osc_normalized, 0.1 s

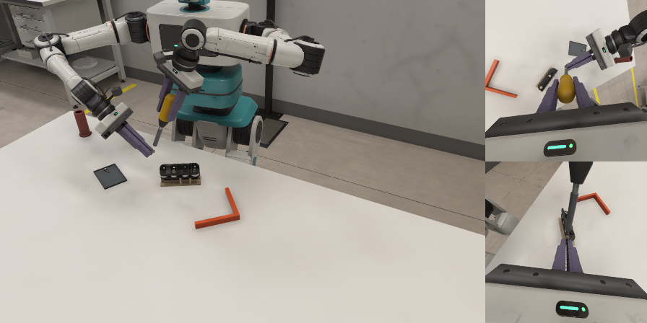R 422 -46 107, -4 68 -74, 100 5 0, 4. L 417 40 261, 2 -42 -91, -36 -85 39, 36. Base. Camera 1291 561 799, -77 -25 -59, -30 95 -2

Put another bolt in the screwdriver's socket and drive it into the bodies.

[-0.006, 0.008, 0.021, 0.008, -0.004, -0.007, 1.00, 0.000, 0.000, 0.000, 0.000, 0.000, 0.000, 1.00, 0.000, 0.000, 0.000]
